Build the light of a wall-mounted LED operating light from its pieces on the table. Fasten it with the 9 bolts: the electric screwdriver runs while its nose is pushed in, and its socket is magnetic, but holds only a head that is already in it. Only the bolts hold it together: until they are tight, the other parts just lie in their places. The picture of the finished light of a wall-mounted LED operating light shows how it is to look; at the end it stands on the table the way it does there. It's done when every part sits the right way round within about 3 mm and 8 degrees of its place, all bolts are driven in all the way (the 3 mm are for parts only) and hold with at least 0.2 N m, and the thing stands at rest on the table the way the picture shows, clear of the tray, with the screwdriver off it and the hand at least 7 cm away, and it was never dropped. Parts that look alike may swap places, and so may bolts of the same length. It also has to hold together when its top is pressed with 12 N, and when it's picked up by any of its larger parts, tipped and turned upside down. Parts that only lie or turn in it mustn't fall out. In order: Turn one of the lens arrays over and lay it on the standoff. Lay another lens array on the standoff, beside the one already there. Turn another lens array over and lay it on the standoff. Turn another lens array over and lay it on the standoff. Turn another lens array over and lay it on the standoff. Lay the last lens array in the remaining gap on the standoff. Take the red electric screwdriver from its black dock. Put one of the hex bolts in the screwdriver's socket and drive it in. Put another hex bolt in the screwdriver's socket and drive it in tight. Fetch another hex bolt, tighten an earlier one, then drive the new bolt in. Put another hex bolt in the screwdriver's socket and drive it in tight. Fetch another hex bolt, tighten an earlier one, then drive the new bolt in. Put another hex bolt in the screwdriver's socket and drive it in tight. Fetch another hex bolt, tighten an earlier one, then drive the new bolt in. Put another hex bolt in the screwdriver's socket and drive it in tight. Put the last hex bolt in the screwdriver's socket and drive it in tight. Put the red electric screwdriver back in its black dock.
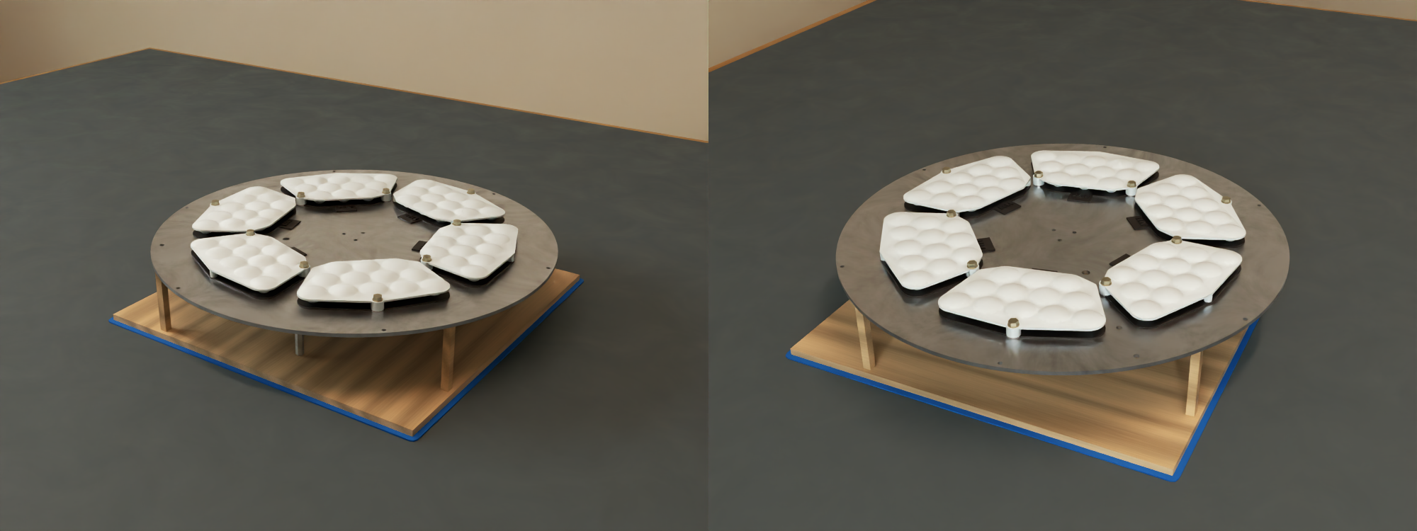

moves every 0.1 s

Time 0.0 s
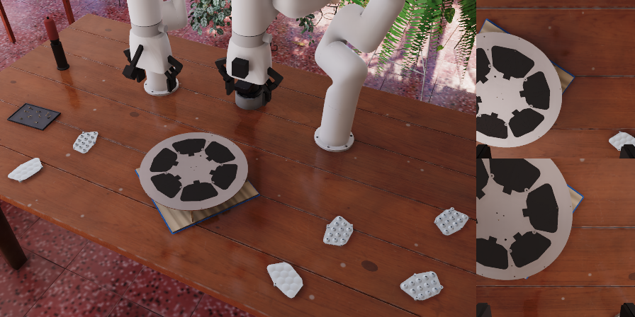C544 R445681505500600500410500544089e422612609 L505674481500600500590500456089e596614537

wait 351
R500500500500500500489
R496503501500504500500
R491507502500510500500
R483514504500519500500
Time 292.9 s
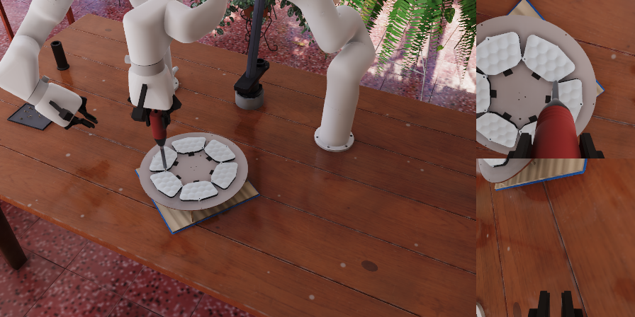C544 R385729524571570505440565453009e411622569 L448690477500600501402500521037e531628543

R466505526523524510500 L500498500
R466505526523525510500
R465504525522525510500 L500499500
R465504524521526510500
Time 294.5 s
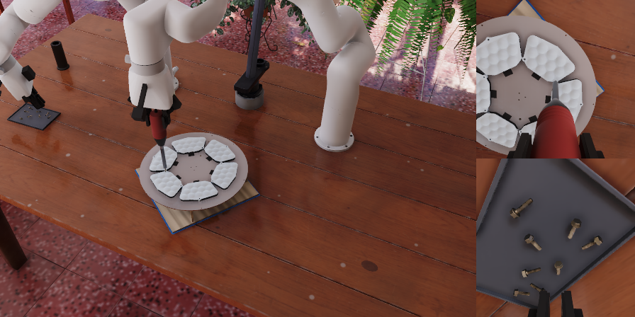C544 R330742564534594506479501598009e402632557 L448689477500600500402500521037e531628543

R500507500
hold
hold
hold
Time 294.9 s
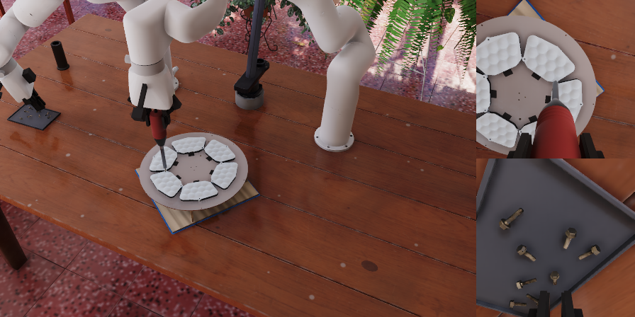C544 R329745564534594506481500598009e401633557 L448689477500600500402500521037e531628543

hold
hold
hold
hold
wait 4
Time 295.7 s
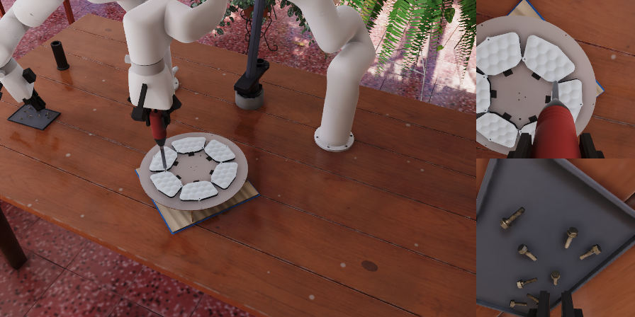C544 R330744564534594506481500598009e401633557 L448689477500600500402500521037e531628543

hold
hold
hold
hold
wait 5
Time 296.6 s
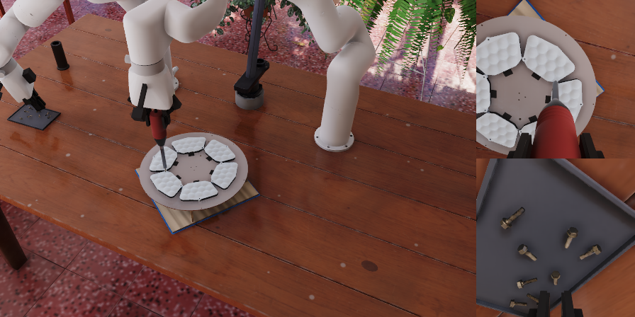C544 R330744564534594506481500598009e401633557 L448689477500600500402500521037e531628543

hold
hold
hold
hold
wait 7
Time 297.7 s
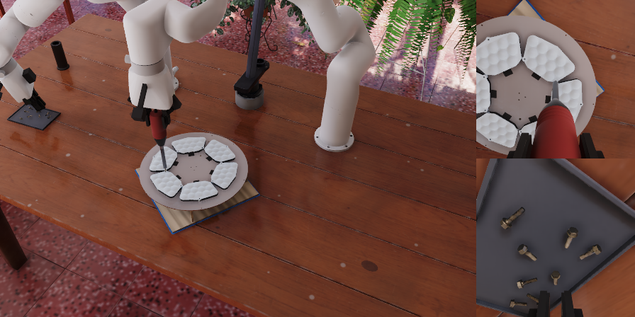C544 R330744564534594506481500598009e401633557 L448689477500600500402500521037e531628543

hold
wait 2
R500501500
R499505500 L500500501
R500509500 L499501501
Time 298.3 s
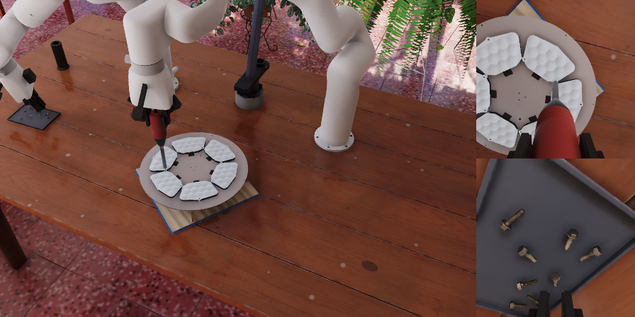C544 R329745564533594506481500598009e401633556 L448689477500600500402500521037e531628543

R500508500 L499501501
R500504500 L500501500
R499502500
L501500500
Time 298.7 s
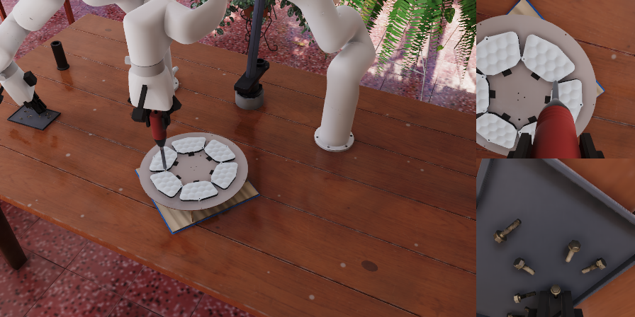C544 R329747564534594506481500598009e400635556 L447690478500600500402500521037e531628544

L500500500
R500502500 L500500500
hold
R501502500500500500495
hold
